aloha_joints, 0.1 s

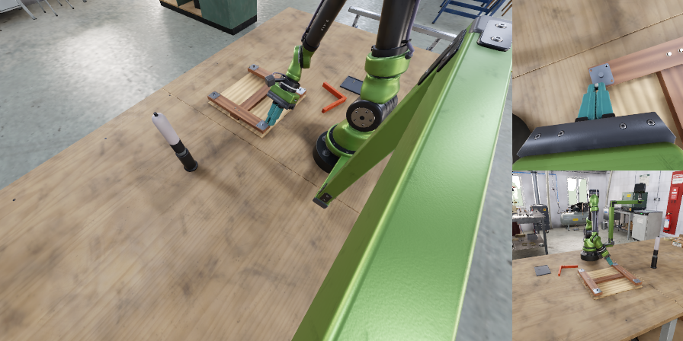R joints 7 15 -9 143 45 48 21, 262 46 46, 9 52 -85, 98 -17 0, 6. Camera 19 449 527, 29 -37 -88, -79 -61 0
[0.125, 0.269, -0.153, 2.488, 0.784, 0.843, 0.371, 0.06]

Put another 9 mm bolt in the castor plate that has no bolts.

[0.125, 0.271, -0.151, 2.491, 0.792, 0.838, 0.367, 0.21]
